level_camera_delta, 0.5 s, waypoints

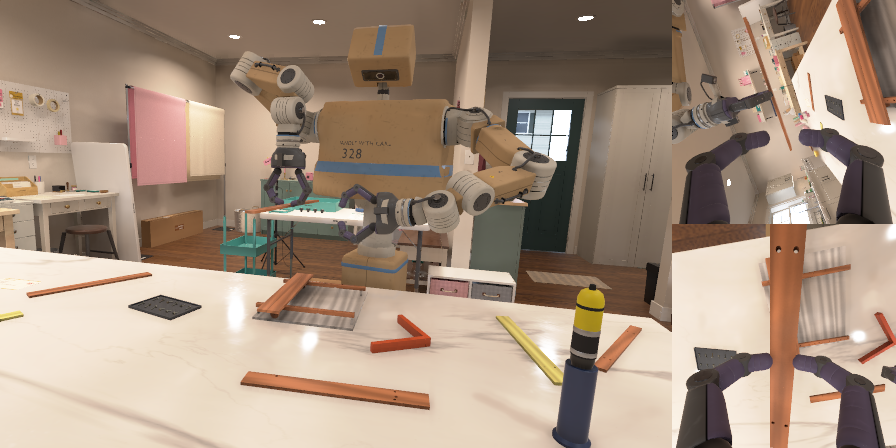R -118 122 1016, 1 100 1, 91 0 -41, 20, tips 0 -20 130, 0 17 131. L 10 124 922, -88 12 46, -2 96 -28, 30, tips 0 24 130, 0 -23 131. Base. Camera 378, 1 16 99, 100 -4 0

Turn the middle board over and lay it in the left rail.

R499500500500500500485t500513493i500479488 L395494535533491500499t500500500i500500500 B500500500
